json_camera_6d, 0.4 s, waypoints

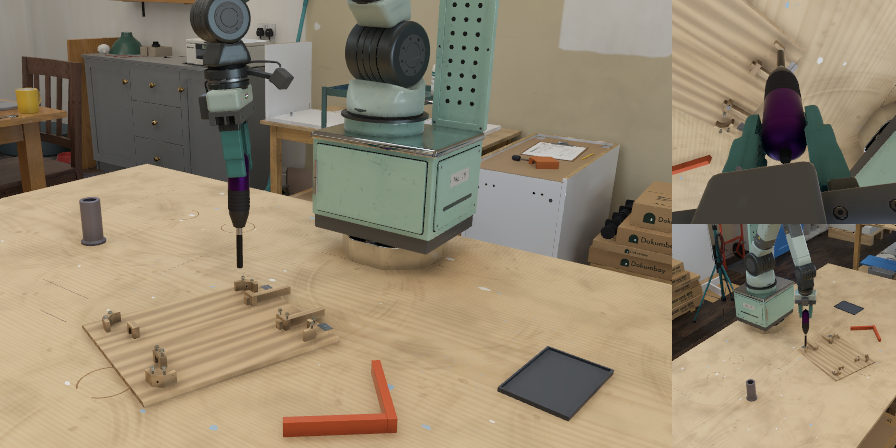R -152 -91 1067, 8 95 31, 9 -32 94, 34. Camera 485, 2 -95 -33
{"arm": {"position": [-0.152, -0.091, 1.067], "rotation": [-0.992, 0.049, 0.116, 0.094, -0.322, 0.942], "gripper": 0.034}}

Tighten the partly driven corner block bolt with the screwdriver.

{"arm": {"position": [-0.147, -0.081, 1.072], "rotation": [-0.992, 0.050, 0.116, 0.094, -0.322, 0.942], "gripper": 0.000}}
